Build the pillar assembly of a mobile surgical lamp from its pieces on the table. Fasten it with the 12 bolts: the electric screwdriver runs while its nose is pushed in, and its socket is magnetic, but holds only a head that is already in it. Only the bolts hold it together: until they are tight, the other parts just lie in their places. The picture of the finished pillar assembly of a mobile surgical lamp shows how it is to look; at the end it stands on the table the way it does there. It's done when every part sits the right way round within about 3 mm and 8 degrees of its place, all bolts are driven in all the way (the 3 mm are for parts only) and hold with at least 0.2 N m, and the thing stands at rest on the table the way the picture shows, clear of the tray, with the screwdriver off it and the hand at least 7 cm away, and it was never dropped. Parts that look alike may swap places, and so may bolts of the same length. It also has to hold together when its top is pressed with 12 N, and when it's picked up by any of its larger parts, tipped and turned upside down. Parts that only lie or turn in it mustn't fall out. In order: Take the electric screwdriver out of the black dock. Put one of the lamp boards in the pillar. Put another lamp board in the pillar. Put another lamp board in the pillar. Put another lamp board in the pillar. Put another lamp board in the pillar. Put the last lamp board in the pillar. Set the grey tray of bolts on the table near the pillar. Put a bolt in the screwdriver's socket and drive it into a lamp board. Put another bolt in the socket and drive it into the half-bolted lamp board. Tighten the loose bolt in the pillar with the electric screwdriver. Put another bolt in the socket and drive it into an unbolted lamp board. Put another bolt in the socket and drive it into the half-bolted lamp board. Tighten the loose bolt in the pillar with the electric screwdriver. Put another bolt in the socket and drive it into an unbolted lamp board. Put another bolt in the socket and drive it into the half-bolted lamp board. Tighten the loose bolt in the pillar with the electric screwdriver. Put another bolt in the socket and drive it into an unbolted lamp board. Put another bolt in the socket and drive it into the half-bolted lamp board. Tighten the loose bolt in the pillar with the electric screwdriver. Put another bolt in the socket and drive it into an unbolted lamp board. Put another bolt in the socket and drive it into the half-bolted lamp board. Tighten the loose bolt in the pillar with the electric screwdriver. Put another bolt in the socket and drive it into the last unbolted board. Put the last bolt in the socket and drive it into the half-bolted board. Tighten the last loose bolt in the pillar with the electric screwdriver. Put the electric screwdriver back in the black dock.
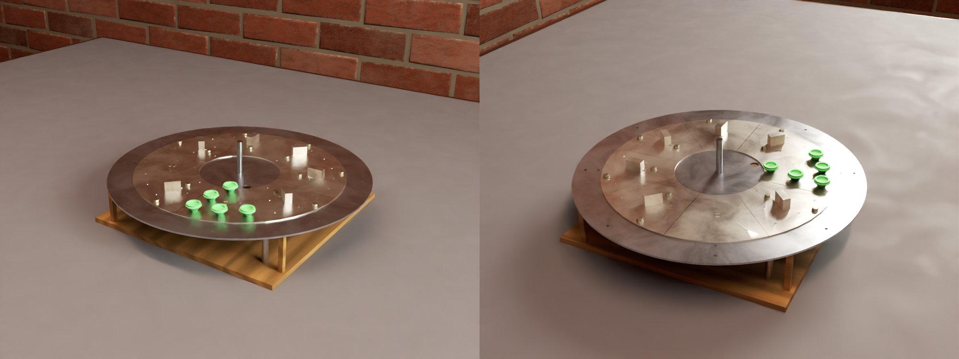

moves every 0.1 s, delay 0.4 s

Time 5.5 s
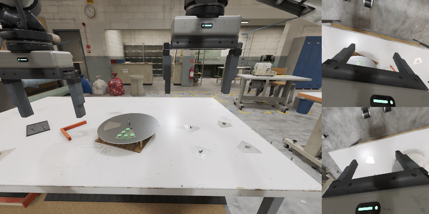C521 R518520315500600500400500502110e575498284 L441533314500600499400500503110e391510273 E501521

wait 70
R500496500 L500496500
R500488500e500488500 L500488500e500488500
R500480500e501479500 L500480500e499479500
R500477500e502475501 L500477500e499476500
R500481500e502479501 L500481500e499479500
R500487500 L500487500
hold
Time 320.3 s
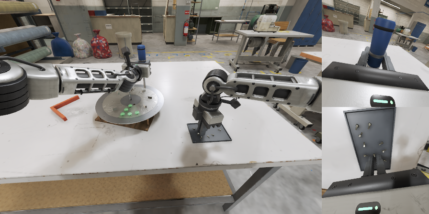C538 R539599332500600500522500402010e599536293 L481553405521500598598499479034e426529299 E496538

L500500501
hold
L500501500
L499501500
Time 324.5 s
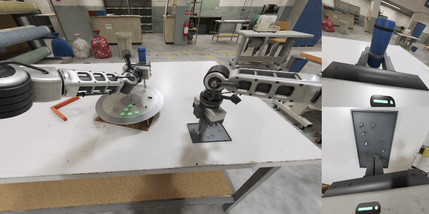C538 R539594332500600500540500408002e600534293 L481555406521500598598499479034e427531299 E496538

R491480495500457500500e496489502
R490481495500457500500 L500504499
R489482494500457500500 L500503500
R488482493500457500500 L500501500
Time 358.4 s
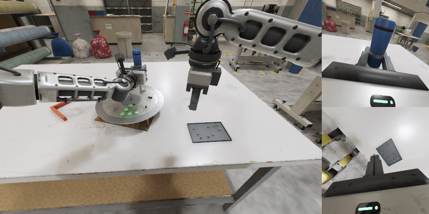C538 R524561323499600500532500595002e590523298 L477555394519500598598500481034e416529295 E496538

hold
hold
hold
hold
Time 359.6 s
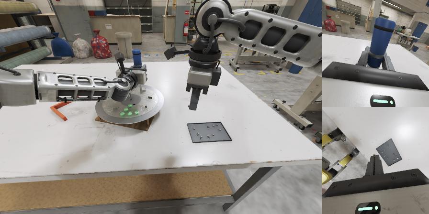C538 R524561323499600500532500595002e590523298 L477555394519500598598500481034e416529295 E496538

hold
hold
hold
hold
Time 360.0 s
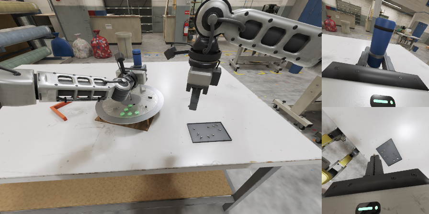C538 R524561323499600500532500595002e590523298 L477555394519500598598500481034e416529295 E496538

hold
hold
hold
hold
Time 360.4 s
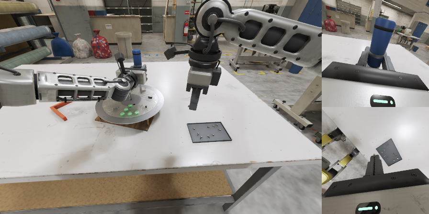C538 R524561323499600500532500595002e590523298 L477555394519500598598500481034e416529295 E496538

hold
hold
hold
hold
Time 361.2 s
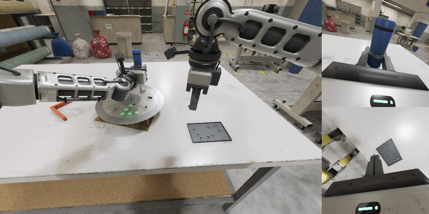C538 R524561323499600500532500595002e590523298 L477555394519500598598500481034e416529295 E496538

hold
hold
hold
hold
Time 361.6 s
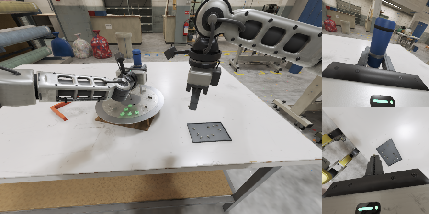C538 R524561323499600500532500595002e590523298 L477555394519500598598500481034e416529295 E496538

hold
hold
hold
hold
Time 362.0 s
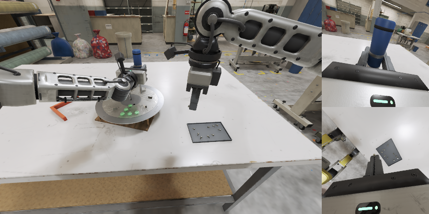C538 R524561323499600500532500595002e590523298 L477555394519500598598500481034e416529295 E496538

hold
hold
hold
hold
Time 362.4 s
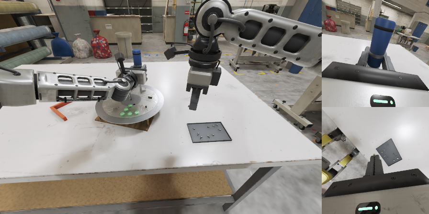C538 R524561323499600500532500595002e590523298 L477555394519500598598500481034e416529295 E496538

hold
hold
hold
hold
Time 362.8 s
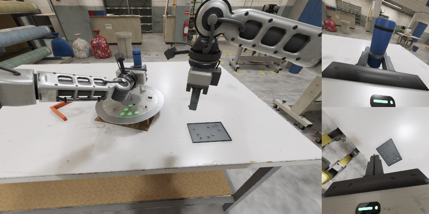C538 R524561323499600500532500595002e590523298 L477555394519500598598500481034e416529295 E496538

L499501500499500499500
L497502501499500497500
L495502501499500495500
L493502502499500494500
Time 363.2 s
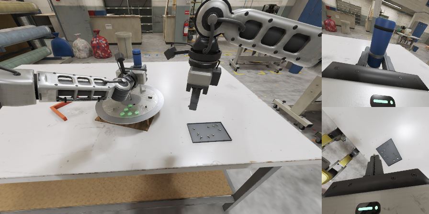C538 R524561323499600500532500595002e590523298 L477555394519500598598500481034e416529295 E496538

L491502502498500492500
L490502503498500491500
L490502502498500491500
L490503502498500491500
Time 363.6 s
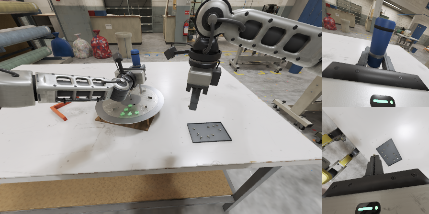C538 R524561323499600500532500595002e590523298 L475555394519500598598493481034e414530295 E496538

L490504502498500491500
L490503502498500491500
L490503502498500491500
L491504502498500491500e495504497
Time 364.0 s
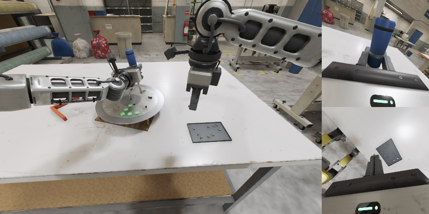C538 R524561323499600500532500595002e590523298 L471556395519501598596480481034e411533294 E496538

L493503502499500493500
L495502501499500495500
L497499501499500497500
L500495500
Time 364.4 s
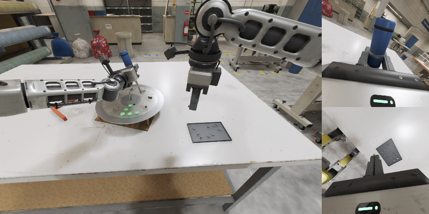C538 R524561323499600500532500595002e590523298 L467557396519501598593467482034e409536292 E496538

L503489501501500501500
L505483503501500503500
L510482506501500506500
L515483510502500510500
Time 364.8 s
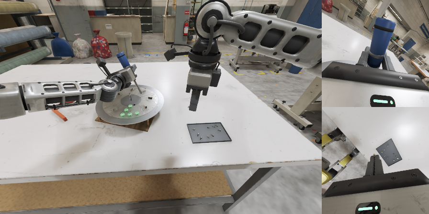C538 R524562323499600500532500595002e590523298 L465558396519501598591463483034e408536291 E496538

L521488513503501515500
L524491515504501518500
L523496514504501516500
L519500511503500513500
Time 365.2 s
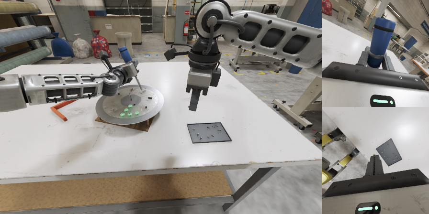C538 R524562323499600500532500595002e590523298 L470551399520501598594471482034e412532294 E496538

L512504507502500509500
L507506504501500505500
L502508502
L501507500
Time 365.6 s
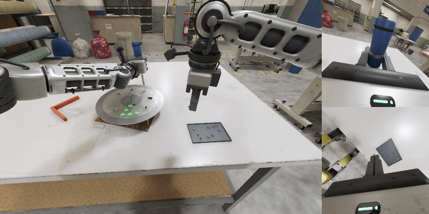C538 R524562323499600500532500595002e590523298 L479550405521501598598495479034e423529298 E496538

L500503500500500500500
hold
hold
hold
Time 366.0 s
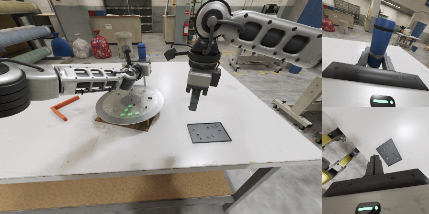C538 R524562323499600500532500595002e590523298 L481553406521501598598499479034e426531299 E496538

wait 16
L500500500
L500502499
L500503499
L500503499
L500504499
L500504499
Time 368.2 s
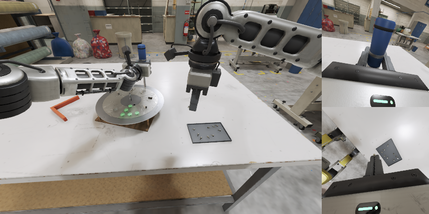C538 R524562323499600500532500595002e590523298 L481553406521501598598499479034e426531299 E496538

L500504500
L500506500
L500507500
L500507500
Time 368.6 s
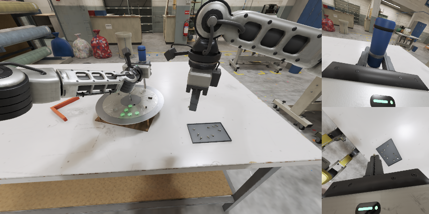C538 R524562323499600500532500595002e590523298 L481555405521500598598499479034e426532299 E496538

L500507500
L500506500
hold
Le502499500
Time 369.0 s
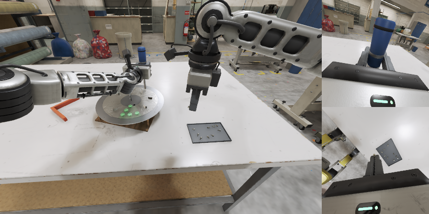C538 R524562323499600500532500595002e590523298 L481555406521500598598499479034e426534299 E496538

Re499501500
hold
L500505499
hold
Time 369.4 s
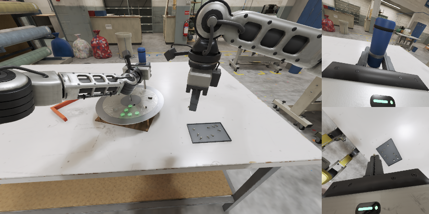C538 R524561323499600500532500595002e590523298 L481556406520500598598499480034e426533299 E496538

hold
L500506500
hold
hold
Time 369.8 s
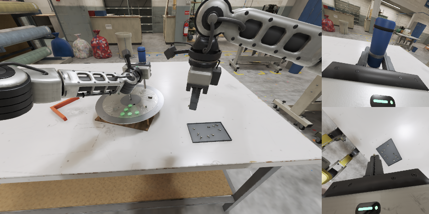C538 R524561323499600500532500595002e590522298 L481555406520500598598499480034e427532299 E496538

hold
hold
hold
L501506500
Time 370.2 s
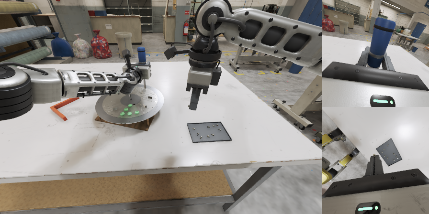C538 R524561323499600500532500595002e590522298 L481555406520500598598499480034e427532299 E496538

hold
hold
hold
hold
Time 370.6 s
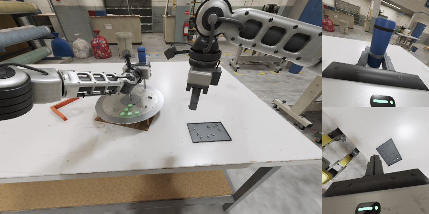C538 R524561323499600500532500595002e590522298 L481555406520500598598499480034e427532299 E496538

hold
L500505500
L500504500
L500503501
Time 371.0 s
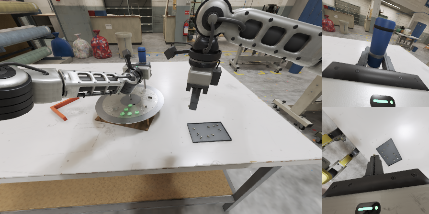C538 R524561323499600500532500595002e590522298 L481556406520500598598499480034e427532299 E496538

L500502501
L501500500
L501500500
hold
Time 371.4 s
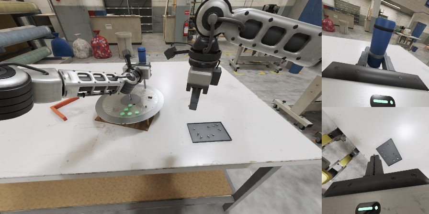C538 R524561323499600500532500595002e590522298 L481555406520500598598499480034e427532299 E496538

hold
hold
hold
hold
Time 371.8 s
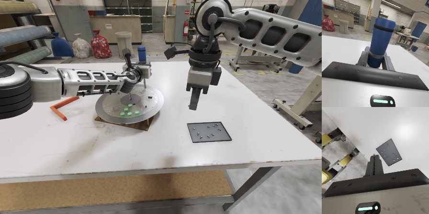C538 R524561323499600500532500595002e590522298 L481555406520501598598499480034e427531299 E496538

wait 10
L499501500500500499500
L498502500500500498500
L496502501499500496500
L494502502498500494500
L492502502498500492500
L491502501498500491500
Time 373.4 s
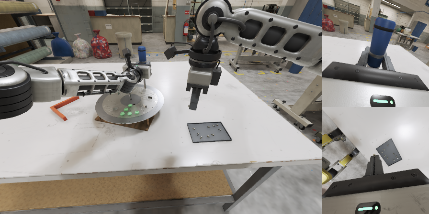C538 R524561323499600500532500595002e590522298 L481555406521500598598499479034e427531299 E496538

L490502502498500491500
L491503502498500491500
L490503502498500490500
L490504502498500490500
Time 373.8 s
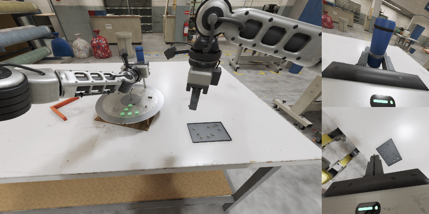C538 R524561323499600500532500595002e590522298 L478555406521500598597490480034e424533298 E496538

L490504502498500490500
L491505502498500491500
L493504502498500492500
L495503501498500494500
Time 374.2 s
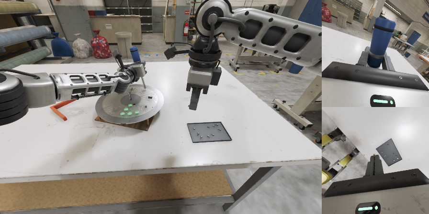C538 R524561323499600500532500595002e590522298 L474556407521500598595477480034e421536298 E496538

L497501501499500496500
L499499500
L500493500499500499500
L501485500
